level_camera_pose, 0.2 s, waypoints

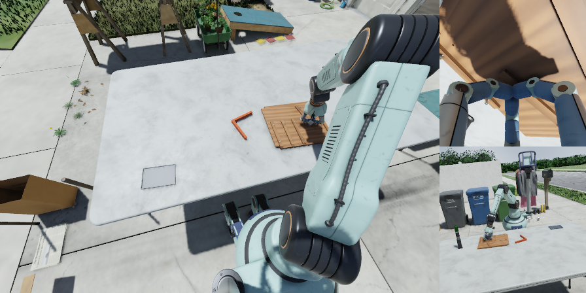R 485 620 483, 35 94 2, -52 18 84, 0, tips 0 -8 132, 7 3 133, -7 3 132. Base. Head -14 62. Camera 650, 0 88 47, 100 0 0
R621655371535594502448518584000t500500500i500500500m500500500 B500500500 E500500

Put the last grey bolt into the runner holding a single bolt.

R621655371535594502448518584003t500498500i502501500m498501500 E499499
